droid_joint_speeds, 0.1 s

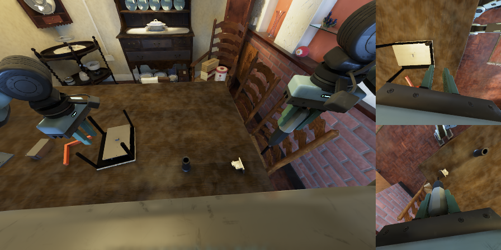R joints 107 65 -64 127 -74 110 -95, 350 -301 372, 0 -1 -100, 36 93 -1, 33. L joints 115 65 -91 122 96 -93 142, 397 302 291, 0 0 -100, -100 7 0, 22. Torso joints 475. Base. Camera 143 -6 632, 64 -4 -77, -6 -100 0

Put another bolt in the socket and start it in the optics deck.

[0.00, 0.00, 0.00, 0.01, 0.01, 0.00, 0.01, 0.80, 0.00, 0.01, 0.00, 0.01, 0.00, 0.00, 0.00, 0.80, 0.000, 0.008, 0.093, 0.00]
